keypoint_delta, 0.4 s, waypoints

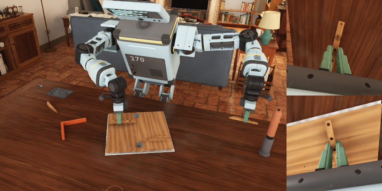R -121 742 1038, 0 100 0, -9 0 100, 10. L 533 721 1027, 0 100 0, -38 0 -93, 11. Base. Camera 784, 0 50 87, 100 -1 0

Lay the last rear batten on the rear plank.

R501510500499500510500500490 L500500500504500510496500490 B500500500
